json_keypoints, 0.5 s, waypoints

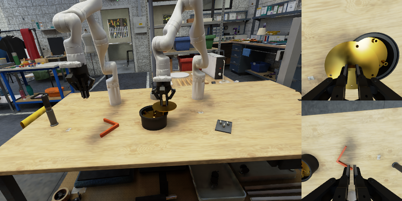R 491 -358 253, 0 0 -100, -7 -100 0, 8. L 409 35 143, 0 0 -100, -16 -99 0, 17. Camera 1205 -26 501, -92 -2 -40, 1 100 -7
{"right": {"points": [490.6, -358.2, 372.6, 491.7, -344.2, 252.6, 489.6, -372.1, 252.6]}, "left": {"points": [409.2, 34.7, 262.7, 406.0, 16.3, 142.7, 412.1, 53.0, 142.7]}}

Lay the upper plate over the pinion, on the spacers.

{"right": {"points": [490.5, -358.4, 372.5, 491.7, -343.9, 252.5, 489.5, -372.8, 252.5]}, "left": {"points": [406.3, -24.2, 247.8, 404.8, -34.3, 127.8, 408.1, -14.5, 127.8]}}
